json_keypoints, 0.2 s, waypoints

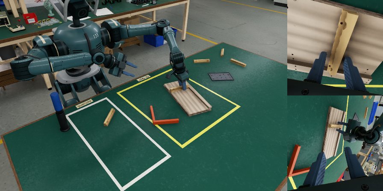R 436 90 978, 20 80 -57, -25 60 76, 36. L 519 394 795, 8 25 -97, -95 30 0, 33. Base. Camera 1220 -461 1535, -63 50 -60, 62 78 -1
{"right": {"points": [411.5, -6.1, 1046.2, 442.7, 73.2, 957.3, 428.6, 106.6, 999.4]}, "left": {"points": [509.3, 364.0, 910.5, 493.8, 401.9, 794.6, 544.2, 385.9, 794.7]}, "base": [0.0, 0.0, 0.000]}

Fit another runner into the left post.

{"right": {"points": [411.5, -6.1, 1046.1, 442.7, 73.2, 957.2, 428.6, 106.5, 999.3]}, "left": {"points": [509.2, 363.8, 918.9, 493.5, 401.5, 803.0, 544.0, 385.5, 803.1]}, "base": [0.0, -0.1, 0.000]}
